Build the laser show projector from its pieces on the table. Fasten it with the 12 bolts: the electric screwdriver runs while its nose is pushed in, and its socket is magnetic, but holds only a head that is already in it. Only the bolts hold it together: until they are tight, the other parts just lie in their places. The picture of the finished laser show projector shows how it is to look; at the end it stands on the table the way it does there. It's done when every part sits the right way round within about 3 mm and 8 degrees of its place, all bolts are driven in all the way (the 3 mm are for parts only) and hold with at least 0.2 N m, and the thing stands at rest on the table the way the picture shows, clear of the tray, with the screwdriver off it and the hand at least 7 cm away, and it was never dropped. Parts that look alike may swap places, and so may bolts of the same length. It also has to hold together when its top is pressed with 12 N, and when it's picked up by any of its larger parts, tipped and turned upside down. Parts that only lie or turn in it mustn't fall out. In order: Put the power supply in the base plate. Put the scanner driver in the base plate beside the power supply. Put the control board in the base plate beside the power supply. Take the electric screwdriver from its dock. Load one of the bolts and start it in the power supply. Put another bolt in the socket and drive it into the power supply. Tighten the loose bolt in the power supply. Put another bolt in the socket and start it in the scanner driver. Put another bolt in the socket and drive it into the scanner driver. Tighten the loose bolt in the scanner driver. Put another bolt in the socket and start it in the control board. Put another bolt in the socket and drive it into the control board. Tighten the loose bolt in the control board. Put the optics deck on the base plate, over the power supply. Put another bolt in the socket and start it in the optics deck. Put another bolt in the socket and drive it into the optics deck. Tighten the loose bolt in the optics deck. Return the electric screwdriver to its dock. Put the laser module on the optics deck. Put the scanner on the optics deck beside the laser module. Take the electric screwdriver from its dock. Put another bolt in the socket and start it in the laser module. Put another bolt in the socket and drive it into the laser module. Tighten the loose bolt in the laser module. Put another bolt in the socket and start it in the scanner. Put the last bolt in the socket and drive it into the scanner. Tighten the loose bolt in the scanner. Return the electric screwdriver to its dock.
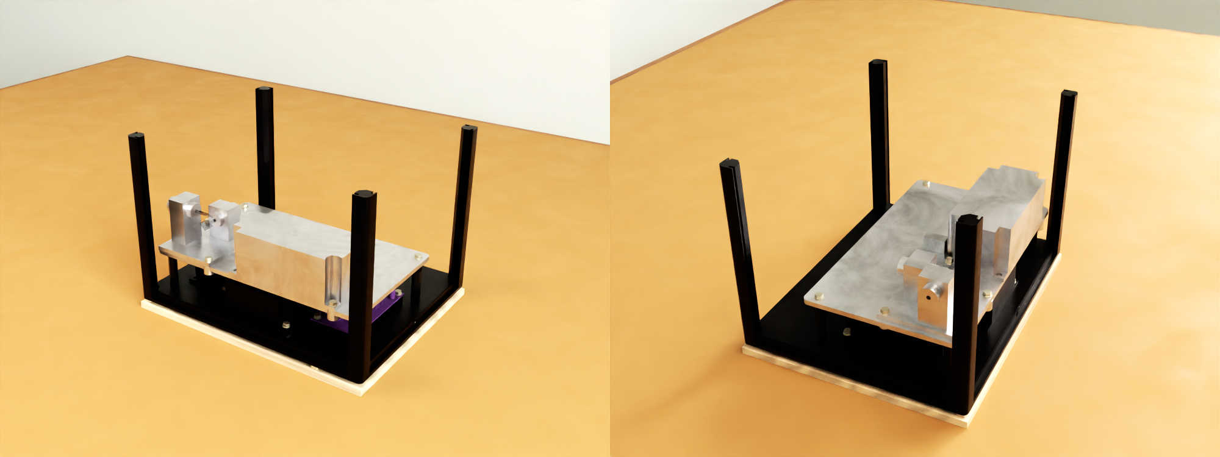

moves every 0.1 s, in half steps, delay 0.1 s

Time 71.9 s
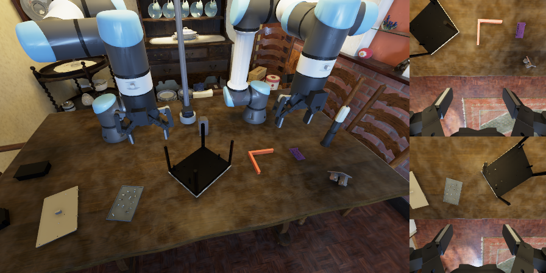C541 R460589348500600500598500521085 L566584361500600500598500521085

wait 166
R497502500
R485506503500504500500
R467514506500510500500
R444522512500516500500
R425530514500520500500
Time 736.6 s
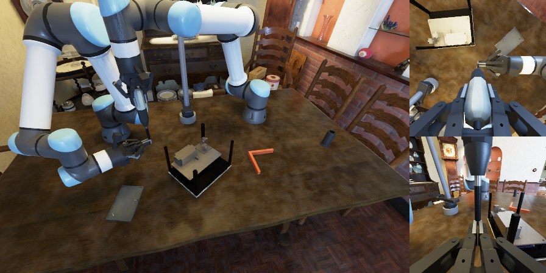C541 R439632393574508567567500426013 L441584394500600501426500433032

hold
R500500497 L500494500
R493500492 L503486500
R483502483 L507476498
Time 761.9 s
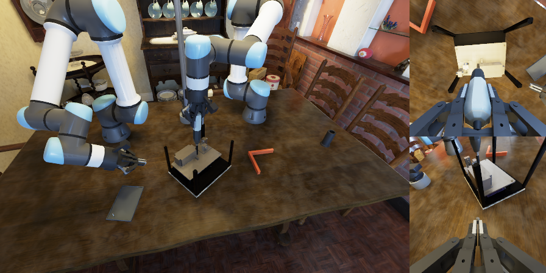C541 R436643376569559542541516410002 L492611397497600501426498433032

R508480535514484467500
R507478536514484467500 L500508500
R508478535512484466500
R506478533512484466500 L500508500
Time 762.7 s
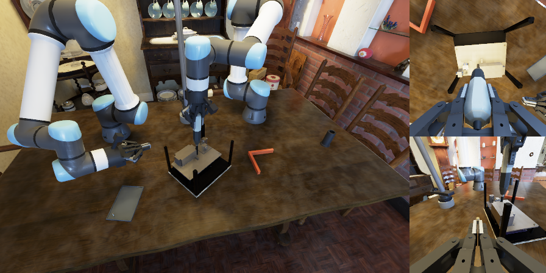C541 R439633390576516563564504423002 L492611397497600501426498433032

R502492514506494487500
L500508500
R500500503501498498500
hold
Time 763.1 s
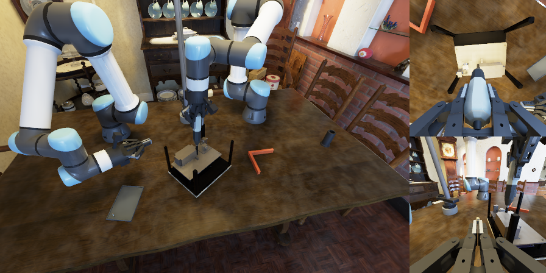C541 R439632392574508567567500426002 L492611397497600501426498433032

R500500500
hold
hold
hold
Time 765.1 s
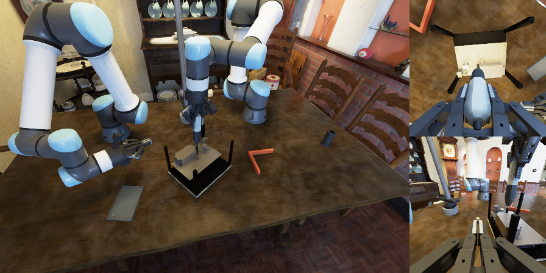C541 R439632392574507567567500426002 L492611397497600501426498433032

L500498500
hold
hold
hold
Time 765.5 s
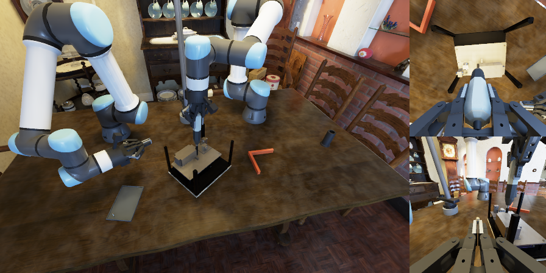C541 R439632392574507567567500426002 L492611397497600501426498433032

hold
hold
hold
hold
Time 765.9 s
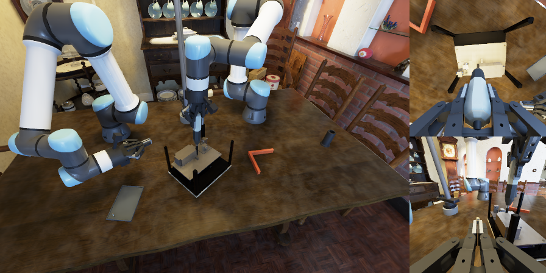C541 R439632392574507567567500426002 L492611397497600501426498433032

hold
hold
hold
hold
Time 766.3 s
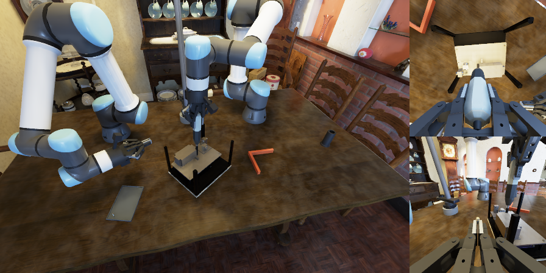C541 R439632392574507567567500426002 L492611397497600501426498433032

hold
hold
hold
hold
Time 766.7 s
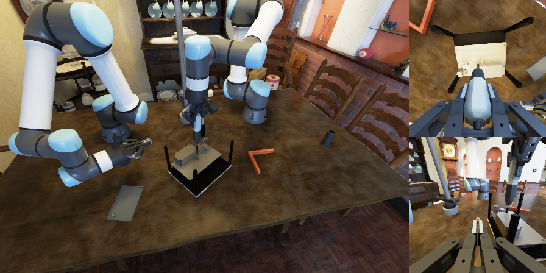C541 R439632392574507567567500426002 L492611397497600501426498433032

hold
hold
hold
hold
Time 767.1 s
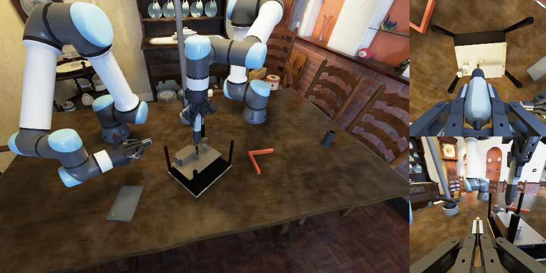C541 R439632392574507567567500426002 L492611397497600501426498433032

hold
hold
hold
hold
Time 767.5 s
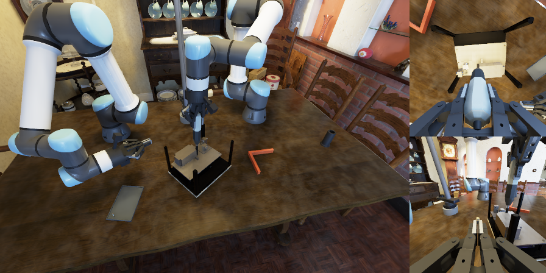C541 R439632392574507567567500426002 L492611397497600501426498433032

hold
hold
hold
hold
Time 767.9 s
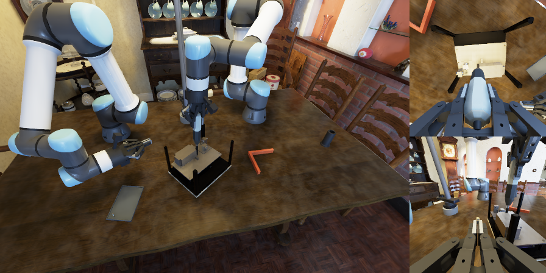C541 R439632392574507567567500426002 L492611397497600501426498433032

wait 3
L500498500
L500494500
L500486500
L500474500
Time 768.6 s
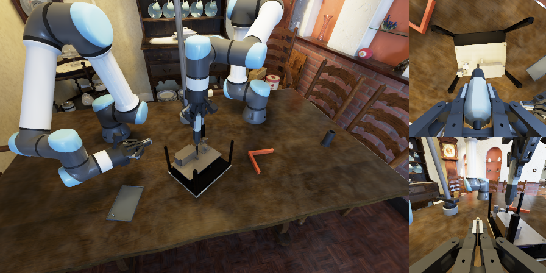C541 R439632392574507567567500426002 L492611397497600501426498433032

L500460500
L500452500
L496448499
L487446500
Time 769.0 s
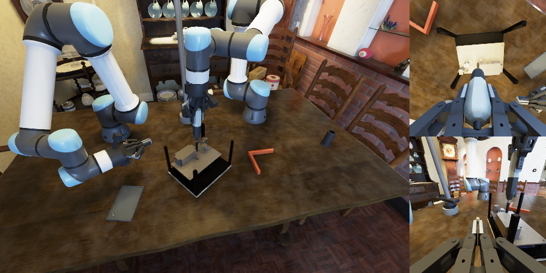C541 R439632392574507567567500426002 L492602397497600501426498433032

L467448499
L445452495
L427456492
L415458494501500498500
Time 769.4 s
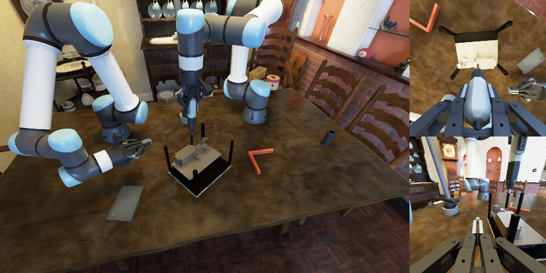C541 R439632392574507567567500426002 L483592396497600500426498433032

L408460496
L407460494
L407462494500500500500
L405462493
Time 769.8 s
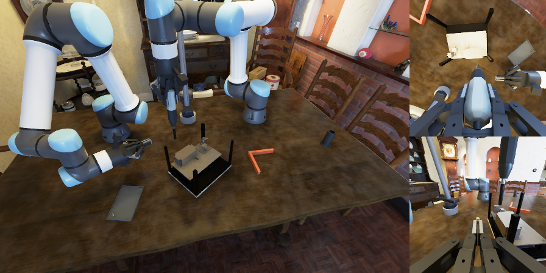C541 R439632392574507567567500426002 L464583395498600501426499433032

L413466494501502498500
L423472494
L437486495500500500500
L458500497
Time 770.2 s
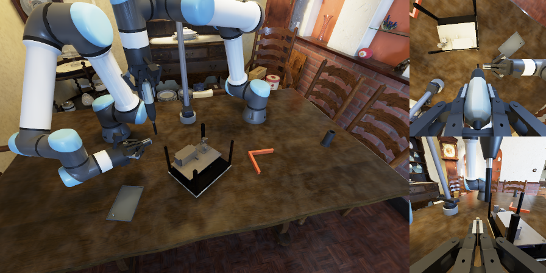C541 R439632392574507567567500426002 L446577394500600501426500433032

L481512498
L493514499
L498508499
hold
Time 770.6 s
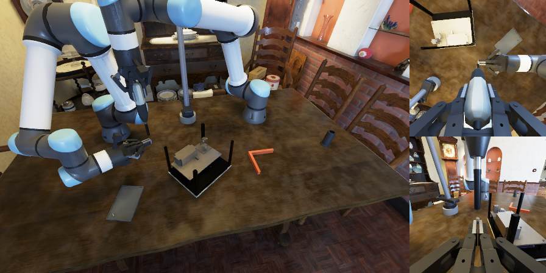C541 R439632392574507567567500426002 L441579394499600501426500433032

hold
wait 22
L499498502
L499502502
L500504500
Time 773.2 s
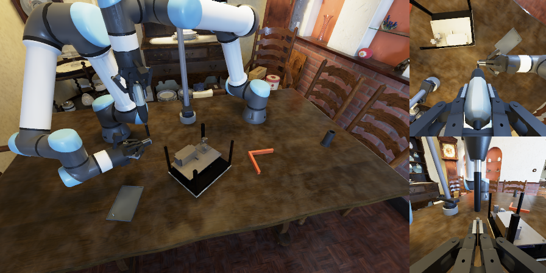C541 R439632392574507567567500426002 L441580394499600501426500433032

L501506498
L503506500
L502506501
L500502500
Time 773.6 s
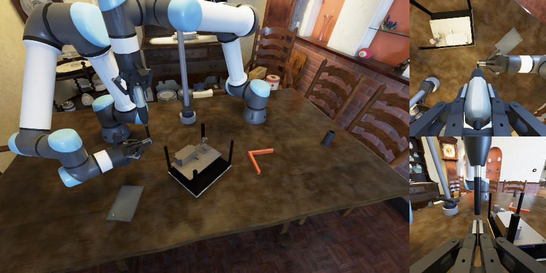C541 R439632392574507567567500426002 L442581394499600501426500433032

L500502500
R500498500 L500502500
L500502500
L500504500
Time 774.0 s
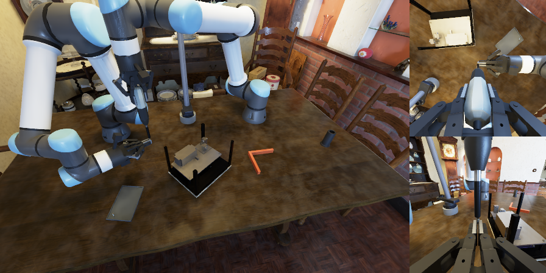C541 R439632392574507567567500426002 L442582394499600501426500433032

L500508500
L500510500
L500514500
L500514500
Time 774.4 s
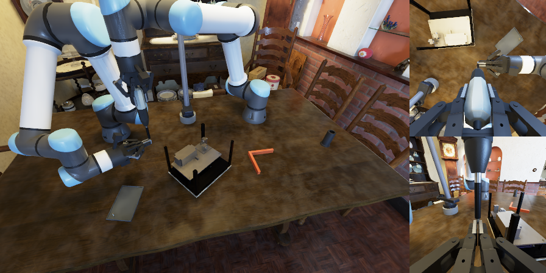C541 R439632392574508567567500426002 L442583394499600500426500433032

L502512501501500498500
L502506501
L500500500
L500498500
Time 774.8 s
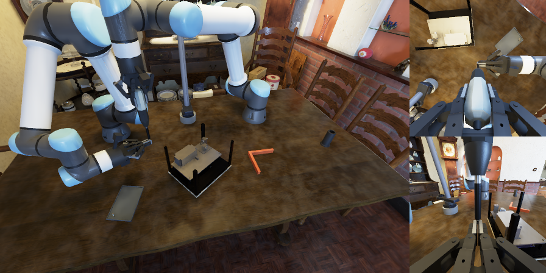C541 R439632393574508567567500426002 L442584394499600500426499433032

hold
hold
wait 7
L500502500
L500498500
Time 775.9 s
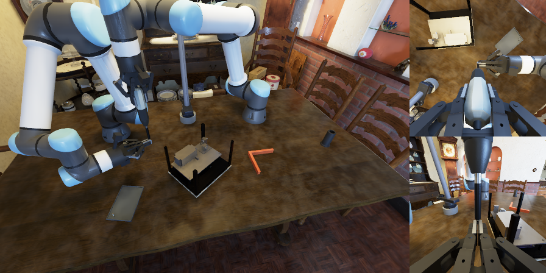C541 R439632393574508567567500426002 L442583394499600500426500433032

R500498500499500502500 L500492500
R499498502496500505500 L502486501
R497498500491500508500 L502484501
R498498499488500511500 L500486500
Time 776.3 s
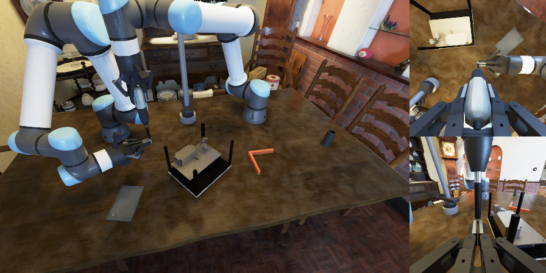C541 R439632393574510567567501426002 L442582394500600501426500433032

R500498497490500512500
R500500500491500511500
R500500500 L500496500
hold
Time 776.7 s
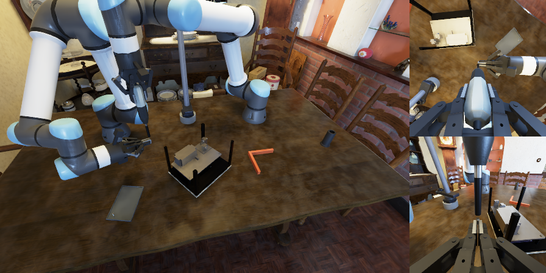C541 R439631393572521566567500426002 L442581394500600501426500433032

hold
L500498500
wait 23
L500500500
L500502500
L500502500
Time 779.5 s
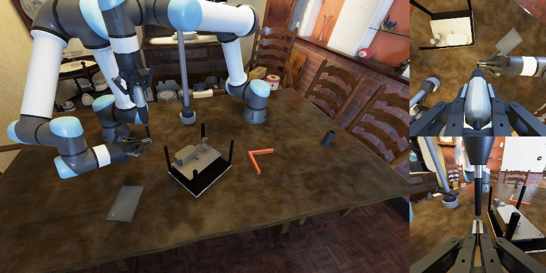C541 R439631392572521566567500426002 L442581394500600501426500433032

L500502500
L500502500
L500504500
L500504500
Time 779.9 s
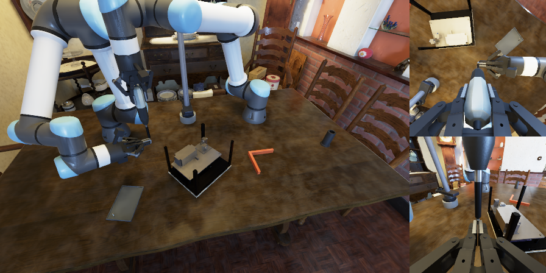C541 R439631392572521566567500426002 L442582394500600501426500433032

L500504500
L500506500
L500510500
L500512500
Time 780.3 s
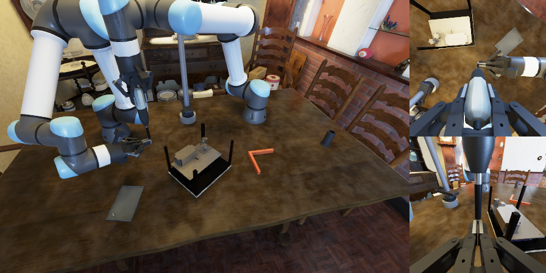C541 R439632392572521566567500426002 L442583394499600501426500433032

L500512500
L500512500
hold
hold
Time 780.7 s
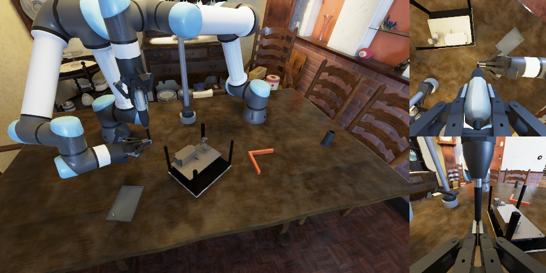C541 R439632392572522565567500426002 L442585394499600501426500433032

hold
L500502500
L500496500
L500496500
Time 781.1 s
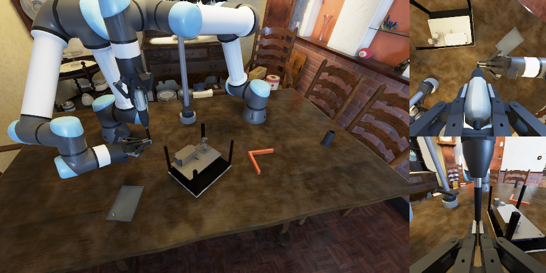C541 R439632392572521565567501426002 L442584394499600501426500433032

L500498500
hold
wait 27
R500500500500500500514
R500500500500500500507
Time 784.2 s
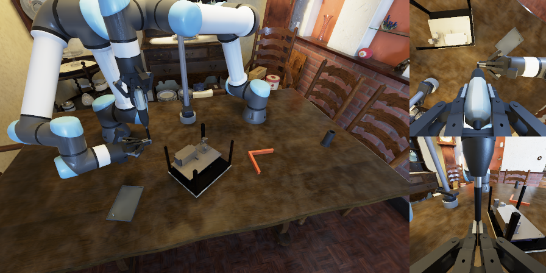C541 R439632392572521566567500426002 L442584394499600501426500433032

hold
hold
hold
R494500495 L502490501
